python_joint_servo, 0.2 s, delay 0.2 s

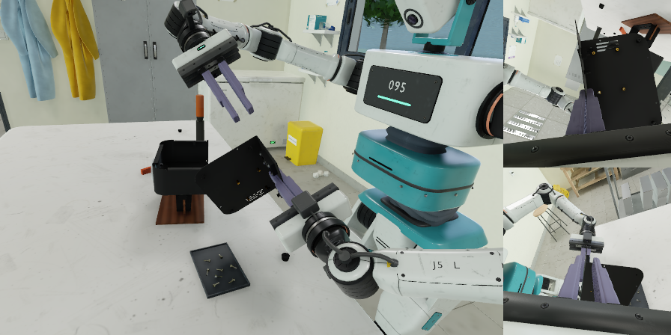R joints 106 23 -98 56 -24 85 -39, 516 -4 1123, -30 76 -58, 86 -6 -51, 20. L joints 74 53 -103 97 16 50 83, 441 28 991, 0 -100 8, 87 -4 -50, 1. Torso joints 331. Base. Camera 700 524 1257, -34 -84 -41, -94 35 6
right.servo_j([1.850, 0.404, -1.709, 0.984, -0.414, 1.475, -0.673])
right.gripper.move(0.020)
left.servo_j([1.297, 0.918, -1.801, 1.691, 0.282, 0.868, 1.445])
left.gripper.move(0.001)
torso.move(0.331)
base.move(0.000, 0.000, 0.000)

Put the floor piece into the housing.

right.servo_j([1.823, 0.385, -1.704, 1.041, -0.427, 1.399, -0.667])
right.gripper.move(0.021)
left.servo_j([1.291, 0.917, -1.796, 1.690, 0.286, 0.873, 1.435])
left.gripper.move(0.000)
